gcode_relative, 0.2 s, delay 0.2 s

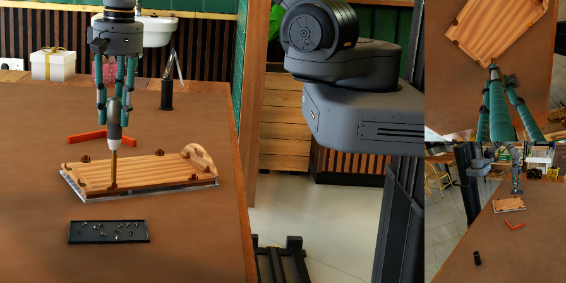R 531 -118 178, 2 0 -100, -90 -44 -2, 37. Base. Camera 337 1227 528, -1 -96 -28, -100 -1 6

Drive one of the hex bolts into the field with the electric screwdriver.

G91 G1 X0.0 Y0.2 Z0.3 A0.0 B0.0 C0.0 S19.7
